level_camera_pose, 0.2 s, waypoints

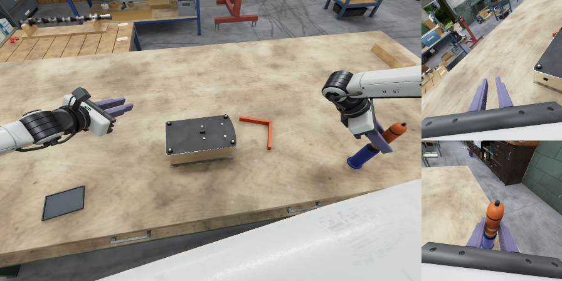R 521 470 322, 75 59 -28, -35 1 -94, 32. L -288 451 469, 29 51 81, 81 32 -49, 22. Base. Head -16 55. Camera 1358, 0 82 58, 100 0 0
R630617330575559472465501406032 L428613367529551581581532451022 B500500500 E500500

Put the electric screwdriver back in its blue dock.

R630617330575560472465501406062
